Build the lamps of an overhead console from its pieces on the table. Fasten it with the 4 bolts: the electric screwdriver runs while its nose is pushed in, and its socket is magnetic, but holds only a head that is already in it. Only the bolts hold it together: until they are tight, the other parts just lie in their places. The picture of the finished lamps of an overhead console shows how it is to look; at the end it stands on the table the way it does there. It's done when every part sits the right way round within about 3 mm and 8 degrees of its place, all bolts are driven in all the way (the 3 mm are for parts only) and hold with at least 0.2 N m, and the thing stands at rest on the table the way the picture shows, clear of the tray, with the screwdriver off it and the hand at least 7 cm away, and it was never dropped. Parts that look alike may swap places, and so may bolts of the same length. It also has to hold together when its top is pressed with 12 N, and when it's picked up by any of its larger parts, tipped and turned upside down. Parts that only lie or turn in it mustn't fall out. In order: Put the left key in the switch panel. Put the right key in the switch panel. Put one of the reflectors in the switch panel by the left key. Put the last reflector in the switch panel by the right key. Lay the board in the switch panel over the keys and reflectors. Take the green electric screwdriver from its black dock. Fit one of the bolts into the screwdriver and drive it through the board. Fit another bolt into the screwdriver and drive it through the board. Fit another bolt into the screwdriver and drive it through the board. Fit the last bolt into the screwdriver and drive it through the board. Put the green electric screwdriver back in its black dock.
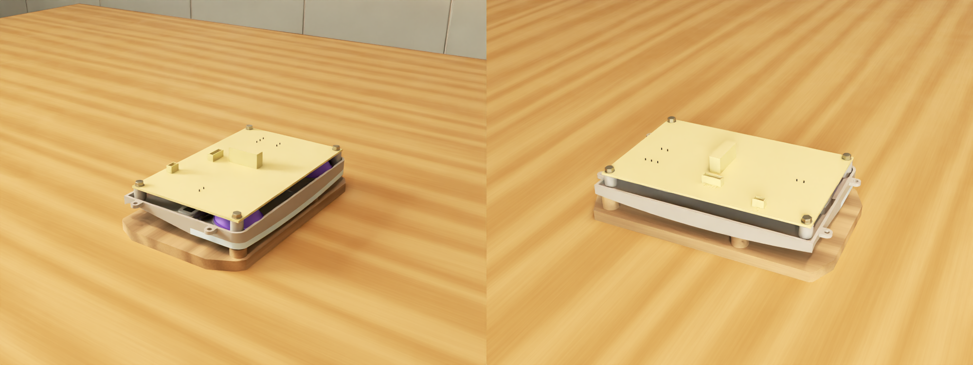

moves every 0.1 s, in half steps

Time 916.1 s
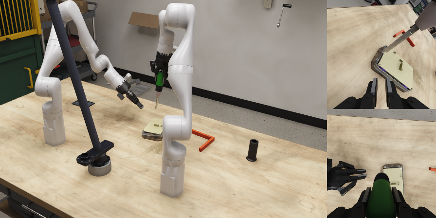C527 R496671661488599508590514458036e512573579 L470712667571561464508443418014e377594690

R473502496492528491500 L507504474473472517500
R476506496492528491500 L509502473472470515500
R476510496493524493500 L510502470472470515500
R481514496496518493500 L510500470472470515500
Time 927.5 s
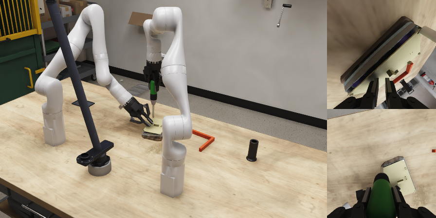C527 R487683661500600502574501433036e501578586 L483721636571566477566447553013e410596681

R501496497
hold
R501502497
R501506497
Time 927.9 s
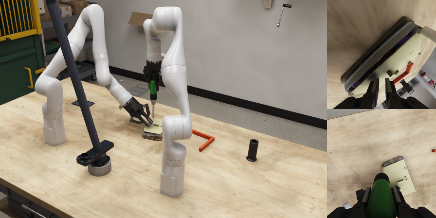C527 R487683661500600502574502433036e501578585 L483721636571567477566447553013e410596681

R501510497
R501514497
R499516498
R499516498
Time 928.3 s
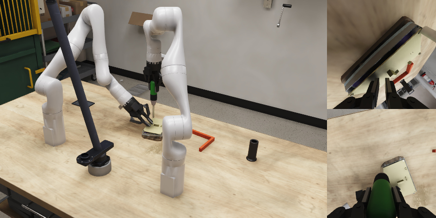C527 R487684661500600503574502433036e501578585 L483721636571567477566448553013e410596681

R499514498
hold
hold
hold
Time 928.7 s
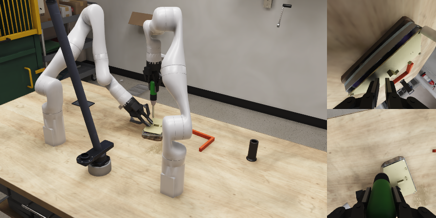C527 R487684661500600502574502433036e501578585 L483721636571567477566448553013e410596681

hold
hold
hold
hold
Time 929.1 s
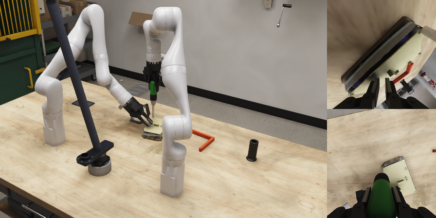C527 R487684661500600502574502433036e501578585 L483721636571567477566448554013e410596681

hold
hold
hold
hold
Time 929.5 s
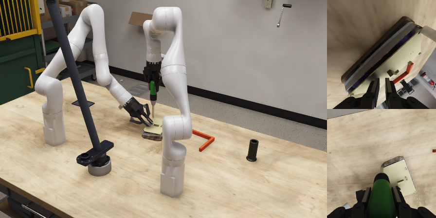C527 R487684661500600502574502433036e501578585 L483721636571567477566448553013e410596681

hold
hold
hold
R500514496
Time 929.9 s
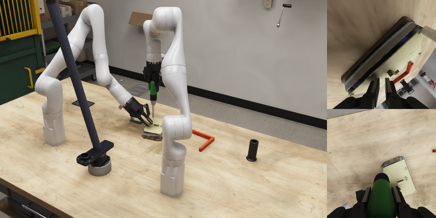C527 R487684661500600502574502433036e501578586 L483721636571567477566448553013e410596681

hold
R500516496
R501516497
hold
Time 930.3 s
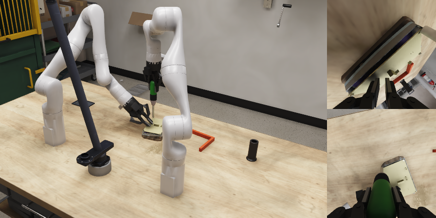C527 R487684661500600503574502433036e501578585 L483721636571567477566448554013e410596681

hold
hold
hold
hold
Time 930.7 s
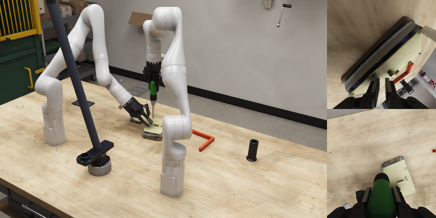C527 R487684661500600503574502433036e501578585 L483721636571567477566448553013e410596681

hold
hold
hold
hold
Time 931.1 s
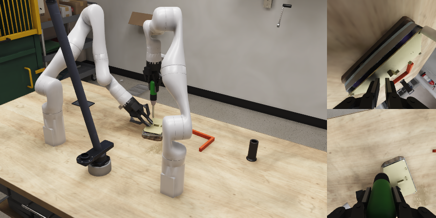C527 R487684661500600503574502433036e501578585 L483721636571567477566448554013e410596682

R501514497
R502506496
R502498496
R501494497
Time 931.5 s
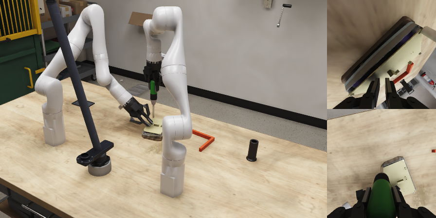C527 R488683660500600503574502433036e501578585 L483721636571567477566448554013e410596682

R500494500
R499492498
hold
R499496498
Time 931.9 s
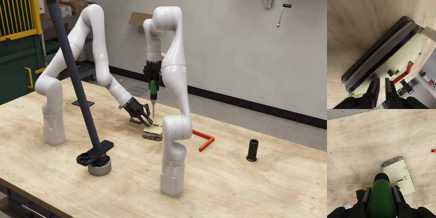C527 R488683660500600503574502433036e501577585 L483721636571567477566448554013e410596681

R499500498
R499504498
R499506498
R501512497
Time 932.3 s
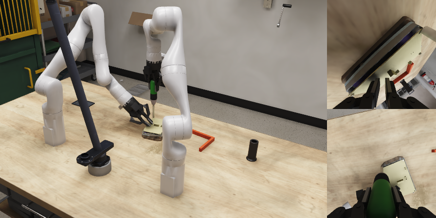C527 R487683661500600503574502433036e501578585 L483721636571567477566448554013e410596681

R501518497
R501516497
hold
R501514497
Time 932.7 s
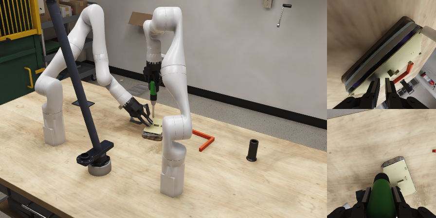C527 R487684661500600503574502433036e501578585 L483721636571567477566448554013e410596681

R501512497
R501504497
R501498497
R501496497
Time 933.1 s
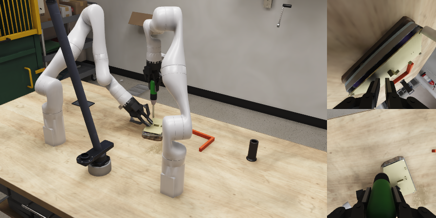C527 R487683660500600503574502433036e501578585 L483721636571567477566448554013e410596681

R501496497
hold
R501498497
R499504498
R499510498
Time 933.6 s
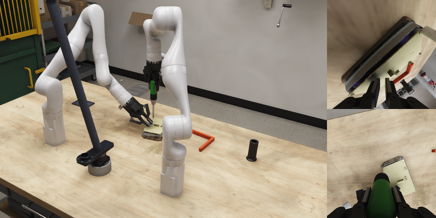C527 R487683660500600503574502433036e501577585 L483721636571567477566448554013e410596681

R499514498
R501514497
R501514497
hold
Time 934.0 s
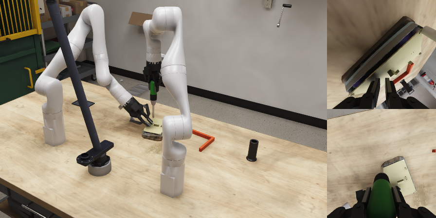C527 R487684660500600503574502433036e501578585 L483721636571567477566448554013e410596681

hold
hold
hold
hold
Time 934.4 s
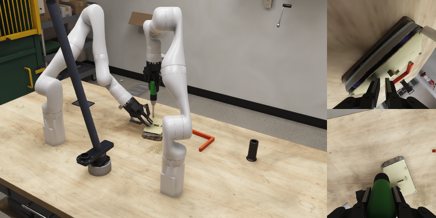C527 R487684660500600503574502433036e501578585 L483721636571567477566448554013e410596681

hold
hold
hold
hold
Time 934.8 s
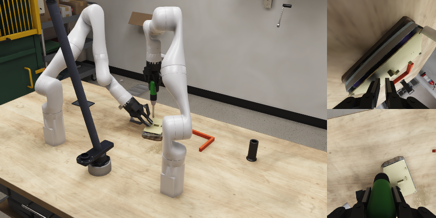C527 R487684660500600503574502433036e501578585 L483721636571567477566448554013e410596681

hold
R501512497
R501514497
hold
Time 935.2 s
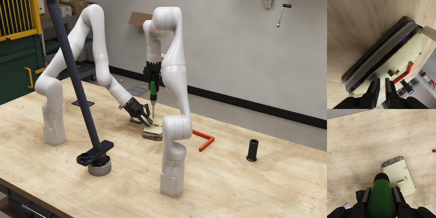C527 R487684661500600503574502433036e501578585 L483721636571567477566448554013e410596681

hold
hold
hold
R501514497
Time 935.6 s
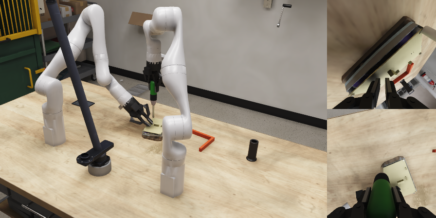C527 R487684660500600503574502433036e501578585 L483721636571567477566448554013e410596681

R501516497
hold
hold
hold
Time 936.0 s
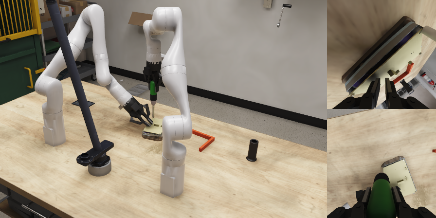C527 R487684661500600503574502433036e501578585 L483721636571567477566448554013e410596681

hold
hold
hold
hold
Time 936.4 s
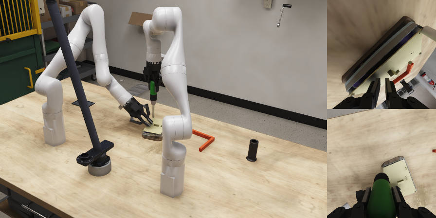C527 R487684661500600503574502433036e501578585 L483721636571567477566448554013e410596682

hold
hold
hold
R501508497
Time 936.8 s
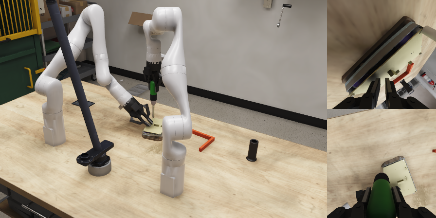C527 R487684661500600503574502433036e501578585 L483721636571567477566448554013e410596682

R502500499
R502494499
R502494499
R502494499
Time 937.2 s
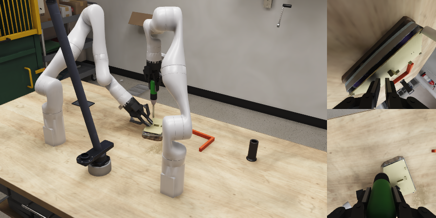C527 R487683661500600503574502433036e501578585 L483721636571567477566448554013e410596682

R500492500
R500494500
R501500497
R501504497
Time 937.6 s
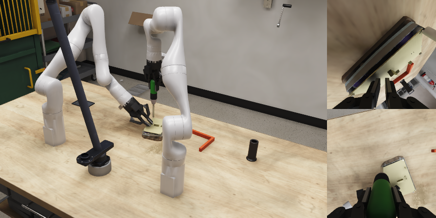C527 R488683661500600502574502433036e501578585 L483721636571567477566448554013e410596681

R499506498
R499512498
R499518498
R501520497
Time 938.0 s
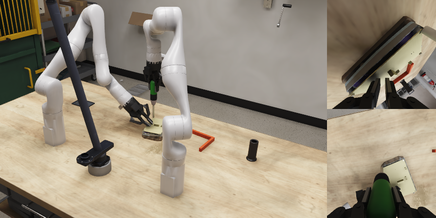C527 R487684661500600503574502433036e501578585 L483721636571567477566448554013e410596681

hold
hold
R501516497
R501512497
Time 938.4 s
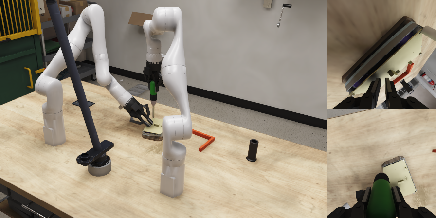C527 R487684661500600503574502433036e501578585 L483721636571567477566448554013e410596681

R502504499
R501498497
R499496498
hold
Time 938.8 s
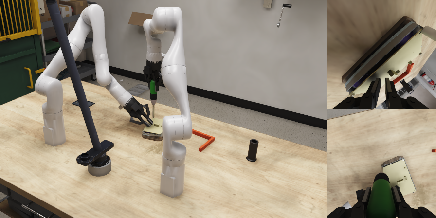C527 R487683661500600502574502433036e501578585 L483721636571567477566448554013e410596681

hold
R501504497
R501510497
R501514497
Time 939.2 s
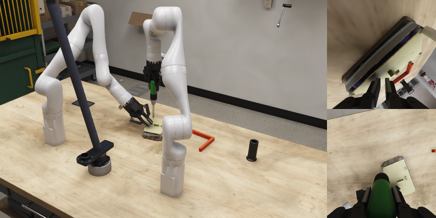C527 R487683661500600503574502433036e501578585 L483721636571567477566448554013e410596681

R502516499
R502516499
hold
R501514497
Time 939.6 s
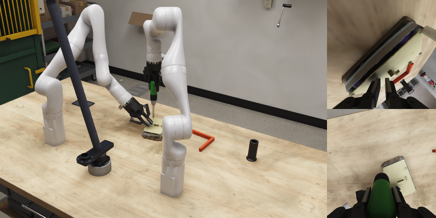C527 R487684661500600502574502433036e501578585 L483721636571567477566448554013e410596682

hold
hold
hold
hold
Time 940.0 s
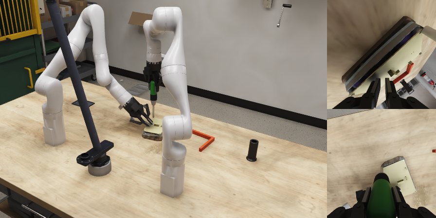C527 R487684661500600503574502433036e501578585 L483721636571567477566448554013e410596681

hold
hold
hold
hold
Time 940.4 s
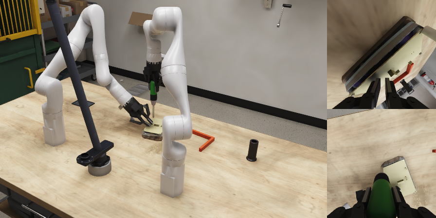C527 R487684661500600503574502433036e501578585 L483721636571567477566448554013e410596681

hold
R501516497
hold
hold
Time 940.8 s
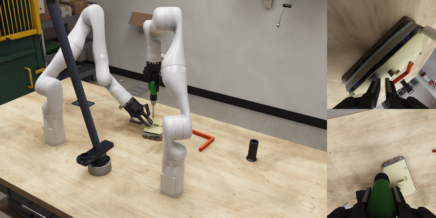C527 R487684661500600503574502433036e501578585 L483721636571567477566448554013e410596682

hold
R501518497
hold
hold
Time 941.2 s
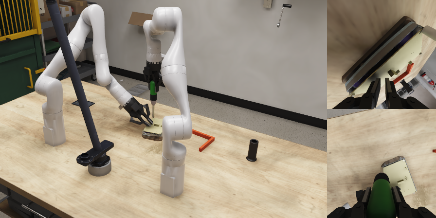C527 R487684661500600503574502433036e501578585 L483721636571567477566448554013e411596681

R501518497
hold
hold
hold
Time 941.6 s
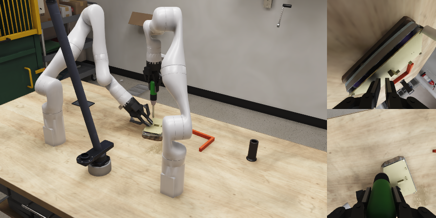C527 R487684661500600503574502433036e501578585 L483721636571567477566448554013e411596681

hold
hold
hold
hold
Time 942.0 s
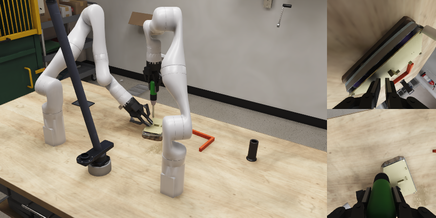C527 R487684661500600503574502433036e501578585 L483721636571567477566448554013e411596681

hold
hold
R501516497
R501508497
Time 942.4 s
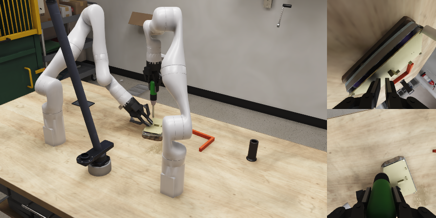C527 R487684661500600503574502433036e501578585 L483721636571567477566448554013e411596681

R501500497
R499496498
R499494498
R499494498
